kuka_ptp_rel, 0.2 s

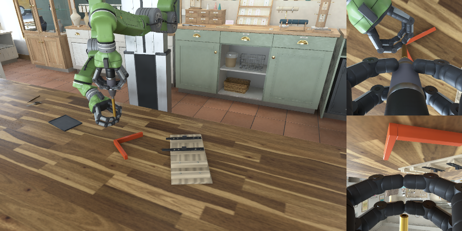R joints -13 -13 44 50 73 -56 -150, 552 76 96, 43 75 -51, -87 50 0, 0, tips 18 -7 129, 18 6 128, -18 7 129, -18 -7 129. L joints -9 19 69 15 61 -141 -9, 574 95 258, -12 -9 -99, -28 96 -5, 14, tips 18 16 130, 18 -14 130, -18 -10 129, -18 10 129. Torso joints 777. Base. Camera 1371 530 589, -86 -21 -46, -23 97 -1

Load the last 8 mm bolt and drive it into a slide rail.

R: PTP_REL {A1 0.03, A2 -0.28, A3 0.61, A4 0.31, A5 -0.35, A6 -0.44, A7 0.84}
L: GRIP(0.0)
